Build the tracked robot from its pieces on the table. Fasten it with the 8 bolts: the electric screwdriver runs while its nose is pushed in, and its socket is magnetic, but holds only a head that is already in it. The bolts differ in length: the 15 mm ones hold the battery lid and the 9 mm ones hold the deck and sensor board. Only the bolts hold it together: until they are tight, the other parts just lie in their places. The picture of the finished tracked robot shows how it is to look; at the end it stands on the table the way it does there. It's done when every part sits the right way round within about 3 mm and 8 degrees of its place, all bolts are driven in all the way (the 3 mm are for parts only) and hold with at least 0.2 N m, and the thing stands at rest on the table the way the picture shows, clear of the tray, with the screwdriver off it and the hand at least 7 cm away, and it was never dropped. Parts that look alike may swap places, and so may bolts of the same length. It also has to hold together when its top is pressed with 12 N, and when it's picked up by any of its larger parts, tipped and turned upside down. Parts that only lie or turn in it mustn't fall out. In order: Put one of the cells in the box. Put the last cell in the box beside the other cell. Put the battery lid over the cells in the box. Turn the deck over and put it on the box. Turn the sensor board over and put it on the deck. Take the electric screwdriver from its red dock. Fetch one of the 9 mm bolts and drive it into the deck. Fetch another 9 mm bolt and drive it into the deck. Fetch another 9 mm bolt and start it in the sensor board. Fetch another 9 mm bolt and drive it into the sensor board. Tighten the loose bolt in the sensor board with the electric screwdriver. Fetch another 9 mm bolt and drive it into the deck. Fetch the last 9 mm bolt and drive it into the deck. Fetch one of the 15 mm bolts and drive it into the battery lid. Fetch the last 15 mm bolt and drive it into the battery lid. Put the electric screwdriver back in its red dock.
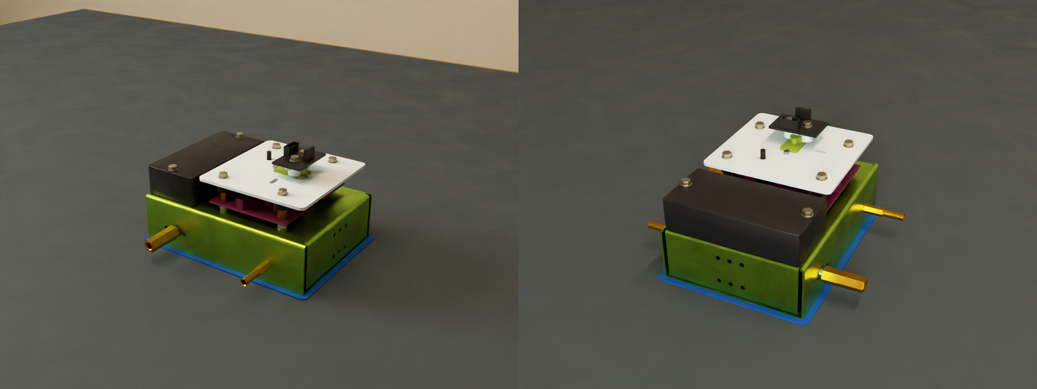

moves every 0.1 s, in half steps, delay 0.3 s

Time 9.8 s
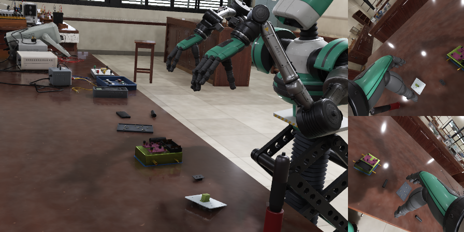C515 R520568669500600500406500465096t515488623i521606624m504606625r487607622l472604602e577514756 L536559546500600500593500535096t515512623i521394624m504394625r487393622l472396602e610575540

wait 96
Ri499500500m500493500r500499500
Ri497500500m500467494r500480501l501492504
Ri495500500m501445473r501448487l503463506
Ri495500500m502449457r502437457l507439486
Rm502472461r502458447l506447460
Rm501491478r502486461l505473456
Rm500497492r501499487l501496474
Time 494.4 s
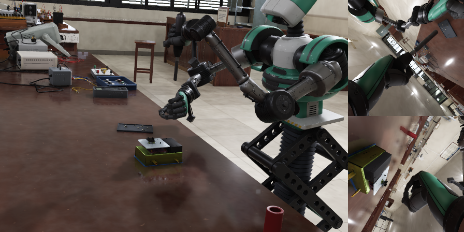C515 R500600608417524450551498414000t518540606i519553608m507544570r490541562l479539556e541583735 L496538618413510548451478416000t536438603i520464570m505466571r491470568l479472566e588578576

L486550497497500497500
R503498500 L496538498
Ri500498499 L500530500
L500514500
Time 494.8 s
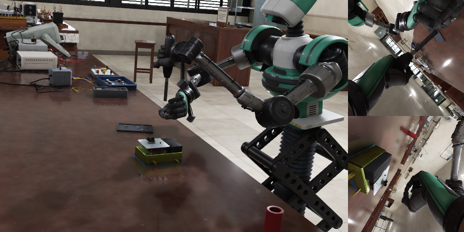C515 R500600608417524450551498414000t518540606i519553608m507544570r490541562l479539556e541583735 L489555616413511548451477416000t536438603i520464570m505466571r491470568l479472566e589583579

L500502500
hold
Ri500499499
hold
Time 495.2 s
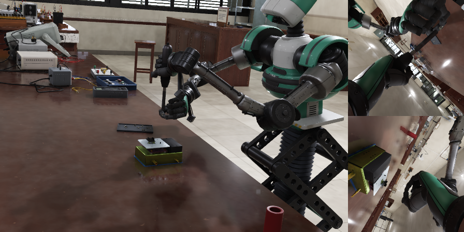C515 R500600608417524450551498414000t518540606i519553608m507544570r490541562l479539556e541583735 L488562616413511548451477416000t536438603i520464570m505466571r491470568l479472566e590585579

hold
Li501491487
hold
hold
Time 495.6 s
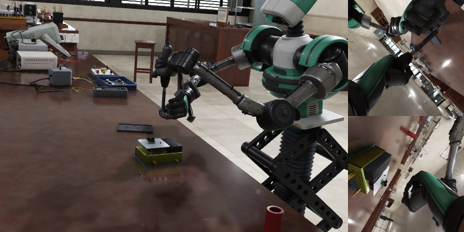C515 R500600608417523450551498414000t518540606i519553608m507544570r490541562l479539556e541583735 L488562616413512548451477416000t536438603i520464570m505466571r491470568l480471567e590585579

hold
hold
hold
hold
hold
Li500491487
hold
Lm500490485
hold
hold
hold
Lr498490482
hold
hold
hold
hold
hold
Lr499490482
hold
Lm499490485
hold
hold
hold
hold
hold
Ll499487481
hold
hold
hold
Ll498488480
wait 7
Ll498488481
hold
hold
hold
hold
hold
hold
Ll497488480
hold
hold
Ll498488480
hold
R500498500500502500500
R501498499500508500500 L504498504499510499500
R504496499500516500500 L505498509499520499500
R504498499500520500500 L505498509500524500500
R503496500500518500500 L505498509500522500500
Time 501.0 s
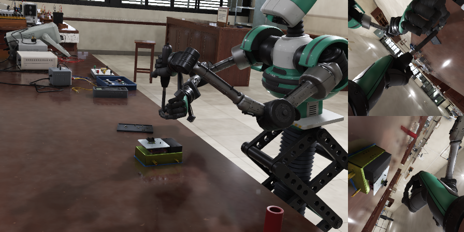C515 R500600608416524451550498413000t518540606i519553608m507544570r490541562l479539556e541583735 L488562616413512549450477417000t536438603i520464570m505465571r491470568l479471567e590585579

R503496500500512500500 L503496506499514499500
Li501491487
R501496501 Lm500490485
R501498501
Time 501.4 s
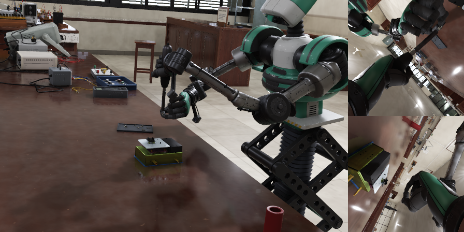C515 R500600608411524462539498408000t518540606i519553608m507544570r490541562l479539556e544589732 L489562618422511562438477425000t536438603i520464570m505465571r491470568l479471567e586580581

Rt499502499
Rt500504498i501497499m500500499r499501499l500501499 Ll498488479
Rm500500497r499501498l500501498
Ri501496498r500500497
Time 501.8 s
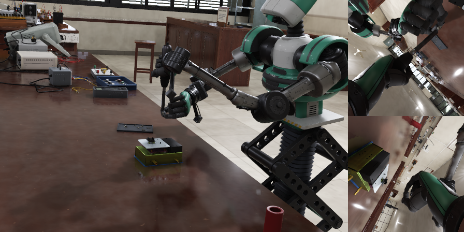C515 R501599608410524463537498407000t517540606i519553608m507544570r490541562l479539556e544590731 L489562618423511562437477426000t536438603i520464570m506465571r491470568l479471567e585579581

Rm500500497r500501497l500500498
Rm500500497l500501498
Rr500501498
hold
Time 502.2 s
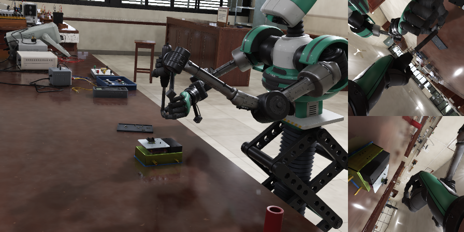C515 R501599608410524463538498407000t517541606i519553608m507544567r490541559l479540554e544590731 L489562618423512562437477426000t536438603i520464570m506465571r491470567l479472566e585579581

hold
Rm500501500 Ll499488480
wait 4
Ll498488480
hold
hold
hold
Rt501504498 Lr498490483
hold
hold
Li500491487m499490485
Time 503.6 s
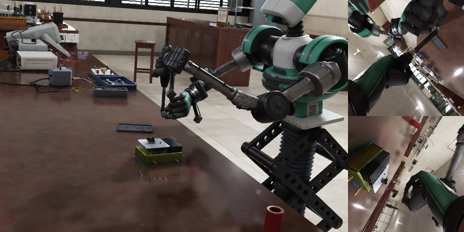C515 R501599608410524463538498407000t517541606i519553608m507545564r490542557l478541552e544590731 L489562618423512562437477426000t536438603i520464570m506465571r491470567l479472566e585579581

Ll498488480
hold
hold
Lr499490483
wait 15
Rt502504498
hold
R500498500 Lm500490484
R500496500 Li501491487
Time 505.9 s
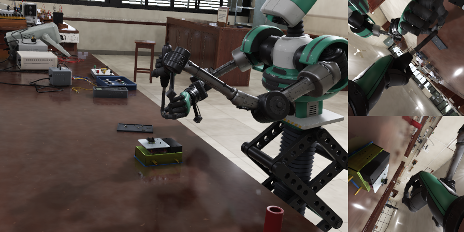C515 R501599608410524463538498407000t517541606i519553608m507545564r490542557l478541552e544590731 L489562618423512562437477426000t535438603i520464570m505465571r491470568l479472566e585579581

R500492497
R500492497
R500494497 Lr499490482
R500494500
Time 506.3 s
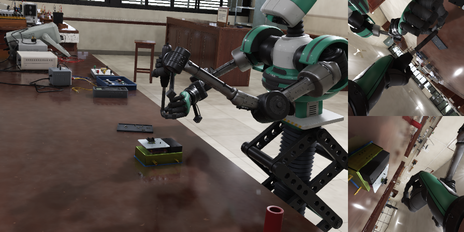C515 R500599608410524463538498407000t518541606i519553608m507545564r490542557l478541552e544590731 L489562618423512562437477426000t536438603i520464570m506466571r491470568l479472566e585579581

R500494500500502500500e496494498
R501494501500508500500
R503494500499514501500
R503494500500514500500
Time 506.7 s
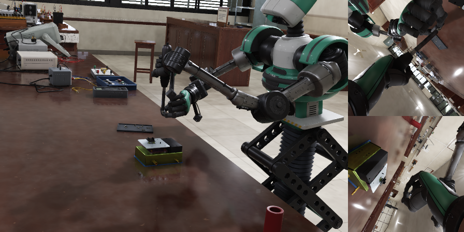C515 R500598607410524464537498407000t518541606i519553608m507545564r490542557l478541552e543589731 L489562618423512562437477426000t536438603i520464570m506466571r491470567l479472566e585579581

R503492500500510500500
R501496501501502501500
R501498501500492500500t500504498 L501498501
R500498500500486500500
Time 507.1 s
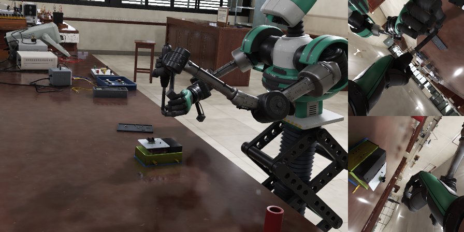C515 R500597608407524471529498404000t518541606i519553608m507545564r490542557l478541552e544591728 L489562618423512562437477426000t536438603i520464570m506466571r491470567l479472566e585579581

R500498500500482500500
R501498501500480500500
R500498503500482500500
R499498501500484500500
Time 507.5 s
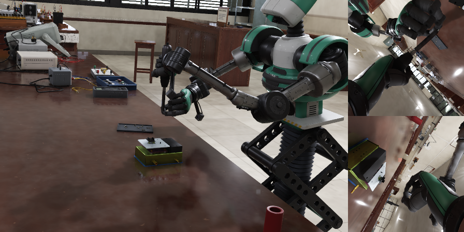C515 R500596607409524466535498406000t518540606i519553608m507545564r490542557l478541552e543589730 L489562618423512562437477426000t536438603i520464570m506466571r491470567l479472566e586579581

R500498500500488500500
R501498501500498500500 Lm499490485
R501498501500510500500 Li500491487
R501496499500516500500
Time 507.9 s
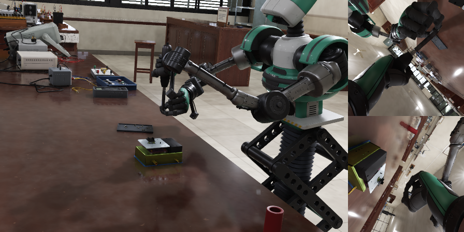C515 R500596607414524454547498411000t518541606i519553608m507545564r490542557l478541552e541584733 L489562618423512562437476426000t536438603i520464570m506466571r491470567l479472566e585579581

R501496499500518500500
R501496499499514501500
R501498499499510501500
R500500500500502500500
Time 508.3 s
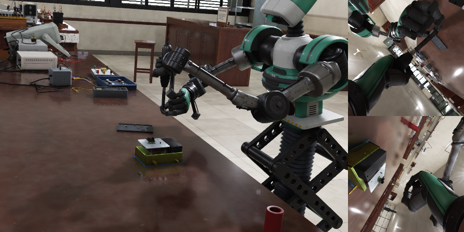C515 R500596607411524462539498408000t518541606i519553608m507545564r490542557l478541552e542587731 L489562618423512562437476426000t535438603i520464570m505465571r491470567l479472566e585579581

R501502501500496500500
R501506501500494500500
R500510500
R500512500
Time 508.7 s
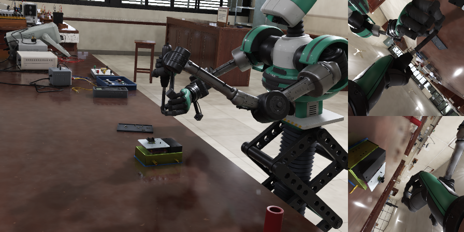C515 R500596607409523465536498407000t518541606i519553608m507545564r490542557l478541552e543589730 L489562618423512562437476426000t535438603i520464570m505465571r491470567l479472566e585579581

R500510500
R500506500
R500504500
R501502501
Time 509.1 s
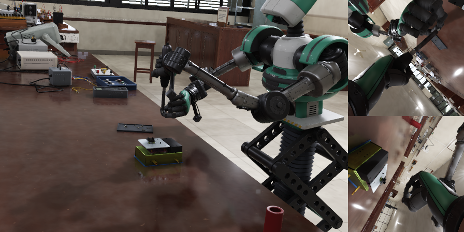C515 R500599607410523463538498407000t518541606i520552608m507545564r490542557l478541552e544589731 L489562618423512562437476426000t535438603i520464570m505465571r491470567l479472566e586579581

hold
Lm500490485
Li501491487
hold
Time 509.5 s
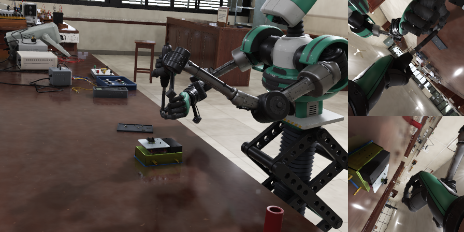C515 R500599607410523463538498407000t518541606i520552608m507545564r490542557l478541552e544590731 L489562618423512562437477426000t535438603i520464570m505465571r491470567l479472566e586579581

hold
hold
hold
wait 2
Lr498490483
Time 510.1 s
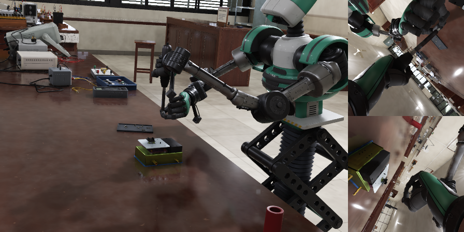C515 R500599607410523463538498407000t518541606i520552608m507545564r490542557l478541552e544590731 L489562618423512562437477426000t536438603i520464570m506465571r491470567l479472566e586579581

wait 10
Lr499490483
hold
hold
hold
hold
hold
hold
hold
Lm499490485
hold
hold
hold
hold
hold
hold
hold
Lr499490482
hold
Li500491487
hold
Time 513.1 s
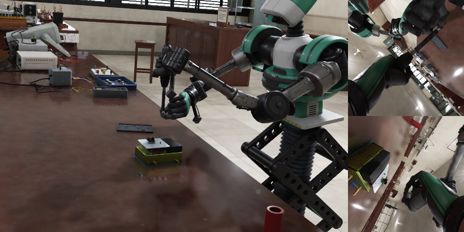C515 R500599607410523463538498407000t518541606i520552608m507545564r490542557l478541552e544590731 L489562618423512562437477426000t535438603i520464570m505465571r491470567l479472566e586579581

hold
hold
hold
hold
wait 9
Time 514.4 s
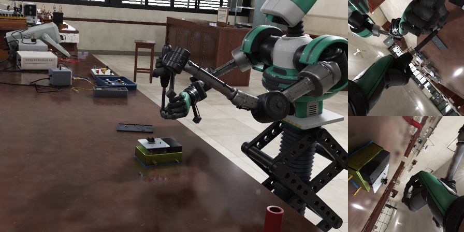C515 R500599607410523463538498407000t518541606i520552608m507545564r490542557l478541552e544590731 L489562618423512562437477426000t535438603i520464570m505465571r491470567l479472566e586579581

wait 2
Lm500490484
Li501492487
R513498505t500502499i500498499m500499501r500500501l500500501 L501486501
R528498512t500500499i500500499m500499505r500500503l501498503 L501470501499498499500
R539500521501504499500t500493500i499507500m499498508r500499504l501498506 L496472496499488499500
R541502527502506496500t500490502i499510500m499499508r500498507l500499503 L489488488499476499500e517514487
R538506538505514490500t500492502l500500502 L485508484500468500500r498490483
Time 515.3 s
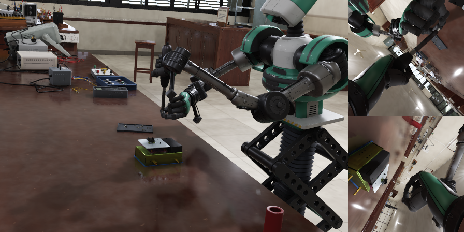C515 R502599608410523463538498408000t518541606i519552608m507544565r490542558l478541553e545590732 L489560618423512562437477426000t536438603i520464570m506466571r491470567l479472566e585578581

R533510551508522485500t500499500i500501500l500500502 L482516481500464500500
R529512558509528481500i500498500m500501501r500500502l500499502 L482522481500462500500
R523512560511530479500r500500501l500500502 L482522481500462500500
R516512559509530478500l500500501 L484522482499462499500
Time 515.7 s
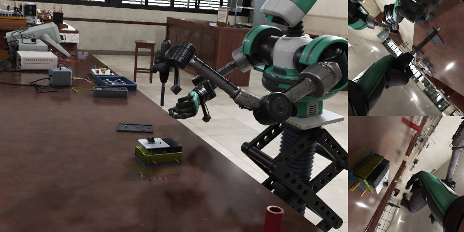C515 R509600614409527468533498406004t518533607i518561608m506543573r490540564l479540557e547592736 L487559616414512550448476418000t536438603i520464570m506466571r491470567l479472566e588581579

R509512554508528476500 L484522482499464499500
R501512554507528475500 L481522482500464500500
R497512552508528473500 L479522484500462500500
R490512551508526473500e497492506 L479520484500462500500m499490485
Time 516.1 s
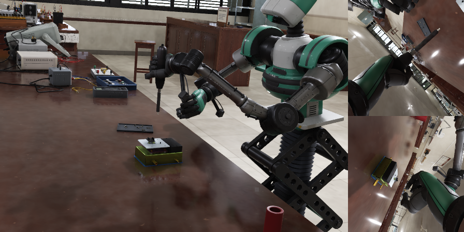C515 R514604627410542488514501401002t518535606i519559608m506544574r490540566l479539559e550595739 L482564611404512525473476407000t536438603i520464570m506466570r491470567l479472566e594588578

R484512548505524473500 L480520481500462500500
R481512547504524472500 L481522482500464497500
R481514547504524469500 L481524482500464497500r499490483
R477514546503522470500 L494526484500474500500
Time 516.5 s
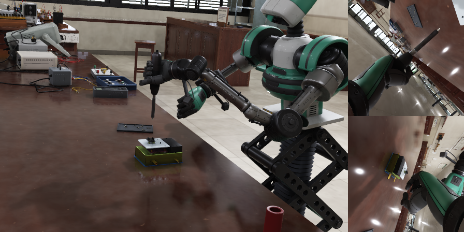C515 R514607639419559507495506400002t518535606i519559608m506544574r490540566l479539559e551594741 L477569606401511498499476403000t536438603i520464570m506466570r491470567l479472566e597593579

R474514546500522470500 L510528485500484500500
R476514547498520469500 L520524484m500490485
R476512547497518467500 L522520485
R473512550497516467500 L514512492
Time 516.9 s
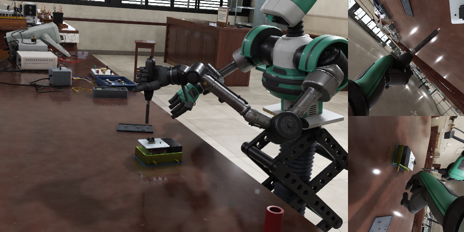C515 R510611649436574521480510403002t518535606i519559608m506544574r490540566l479539559e551593743 L474574601404511475522477405000t536438603i520464570m505466570r491470567l479472566e599596582

R471512551494516467500 L506504497
R473512553491514467500
R471512551491514467500
R466512551489512467500
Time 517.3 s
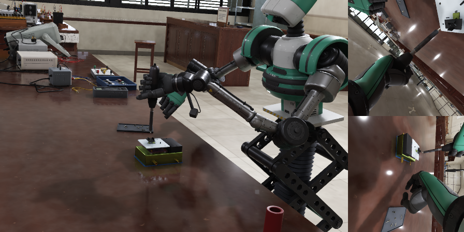C515 R505614661461588527469515406002t518535606i519559608m506544574r490540566l479539559e552590749 L478579598405511472525477406000t536438603i520464570m506466570r491470567l479472566e604599581

R461514549487510468500 L501498501501500499500
R457516548484508468500
R457516548484508468500
R450516546481508468500
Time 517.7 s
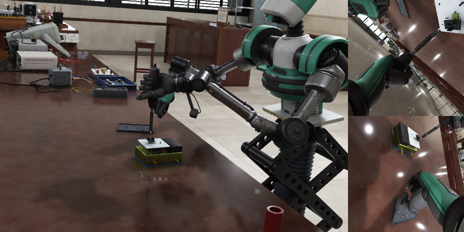C515 R500617670484596523465516408002t518535606i519559608m506544574r490540566l479539559e553588753 L478579598405511472525476406000t536438603i520464570m506466570r491470567l479472566e604599581

R442516543480506470500 L501498499
R432518538478504471500 Li500492487
R428518534478504474500 Lr499490483
R435522530480504478500
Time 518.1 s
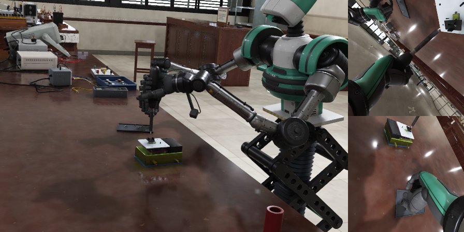C515 R489621681511599509463513408002t518535606i519559608m506544574r490540566l479539559e552587753 L478579598405511472525477406000t536438603i520464570m506466570r491470567l479472566e604599581

R447530525482502484500
R470534514490502490500
R488534505
R499524501
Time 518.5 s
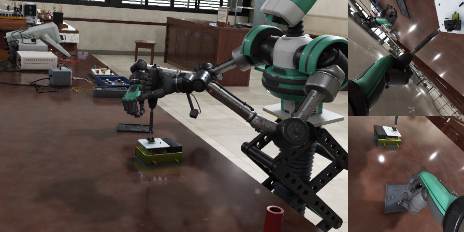C515 R477625687528596495462506408002t518535606i519559608m506544574r490540566l479539559e546586746 L478579598405511472525477406000t535438603i519464570m506466570r491470567l479472566e604599581

R501512501
hold
hold
hold
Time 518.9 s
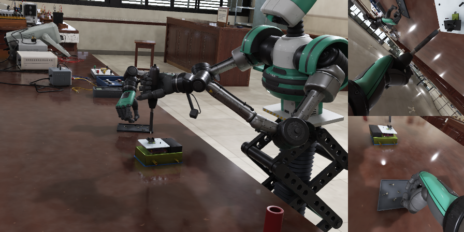C515 R473631688533594490462503408002t518535606i519559608m506544574r490540566l479539559e544585740 L478579598405511472525477406000t535438603i519464570m506466570r491470567l479472566e604599581

hold
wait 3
Ll499487481
hold
hold
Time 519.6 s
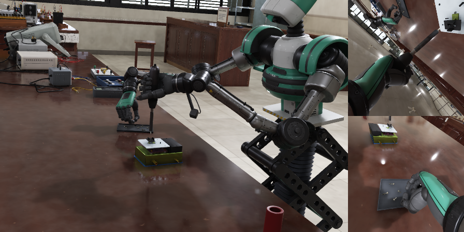C515 R473632688532594491462504408002t518535606i519559608m506544574r490540566l479539559e544585740 L478579598405511472525477406000t535438603i519464570m506466570r491470567l479472566e604599581

Li501492487
Ll498488481
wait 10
Lm499490485
hold
hold
hold
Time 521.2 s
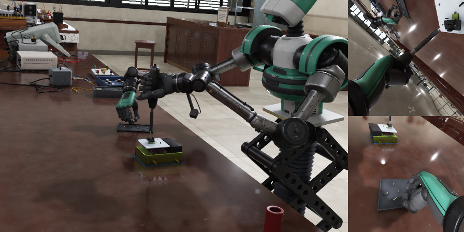C515 R473632688532594491462504408002t518535606i519559608m506544574r490540566l479539559e544585740 L478579598405511472525477406000t535438603i520464570m506466570r491470567l479472566e604599581

Li501492486l498488482
hold
hold
hold
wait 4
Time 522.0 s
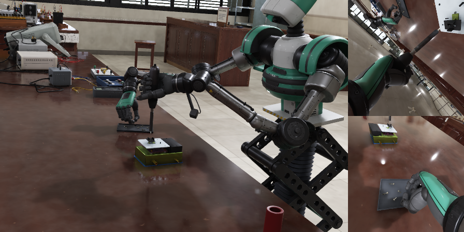C515 R473632688532594491462504408002t518535606i519559608m506544574r490540566l479539559e544585740 L478579598405511472525477406000t535438603i520464570m505465570r491470567l479472566e604599581

hold
Lm500490485
hold
hold
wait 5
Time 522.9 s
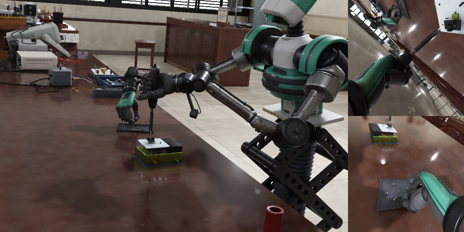C515 R473632688532594491462504408002t518535606i519559608m506544574r490540566l479539559e544585740 L478579598405511472525477406000t536438603i520464570m506465570r491470567l479472566e604599581

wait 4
Li500492487
hold
hold
hold
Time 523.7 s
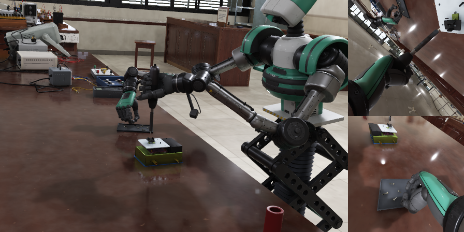C515 R473632688532594491462504408002t518535606i519559608m506544574r490540566l479539559e544585740 L478579598405511472525477406000t535438603i520464570m506465570r491470567l479472566e604599581

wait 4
L499498501
L497500503
L494500505
L494502505
L493502507
L493504507i501492486
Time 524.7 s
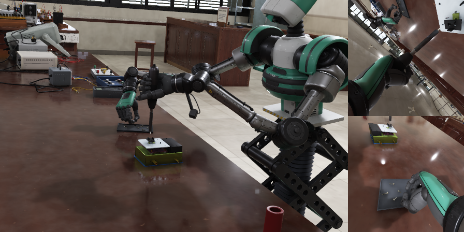C515 R473632688532594491462504408002t518535606i519559608m506544574r490540566l479539559e544585740 L477579598405511472525477406000t535438603i520464570m506465570r491470567l479472566e604599581

L493502507l499487481
L494502505
L493502504
L493504504
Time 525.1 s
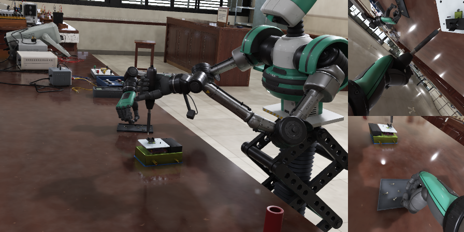C515 R473632688532594491462504408002t518535606i519559608m506544574r490540566l479539559e544585740 L475580599405511472525477406000t535438603i520464570m506465570r491470567l479472566e603599582

L494504505l498488481
L497504506
L497506503m499489486
L499508501501500499500
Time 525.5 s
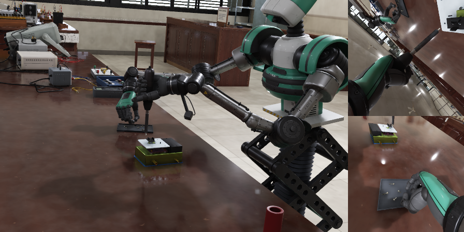C515 R473632688532594491462504408002t518535606i519559608m506544574r490540566l479539559e544585740 L474582600405511472525477406000t535438603i520464570m506465570r491470567l480471566e601599583

L501508501
L503508500
L501508499l498488482
L501508499
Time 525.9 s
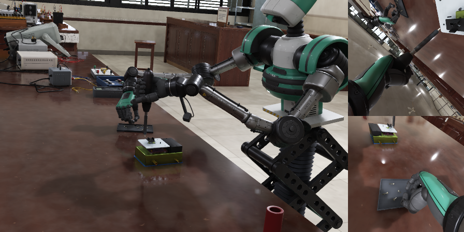C515 R473632688532594491462504408002t518535606i519559608m506544574r490540566l479539559e544585740 L473583601405511472525477406000t535438603i520464570m505465571r491470567l479472566e601599583

L501506501m500490485
L501504501
L501502501
L503502500
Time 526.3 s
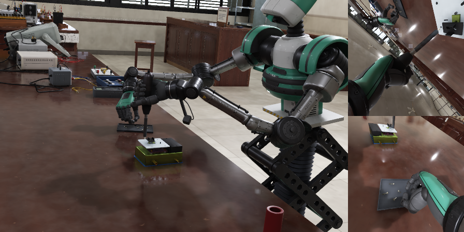C515 R473632688532594491462504408002t518535606i519559608m506544574r490540566l479539559e544585740 L473586601405512472525477406000t535438603i520464570m505465571r491470567l479472566e602599583

L501502499
L501502499
L500502500
L501502501
